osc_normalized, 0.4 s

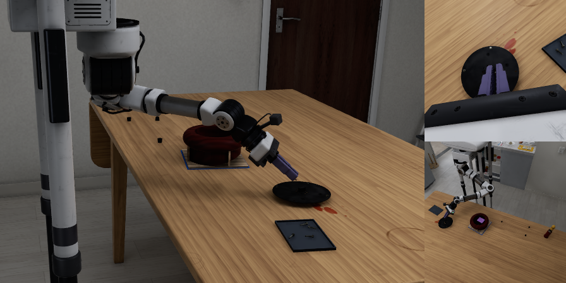R 704 -8 829, 66 -40 -64, -52 -86 0, 6. Base. Camera 16 -1281 1347, 33 90 -29, 94 -34 3

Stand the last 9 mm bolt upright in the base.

[-0.008, -0.075, -0.043, 0.223, 0.366, 0.014, 0.94, 0.000, 0.000, 0.000]
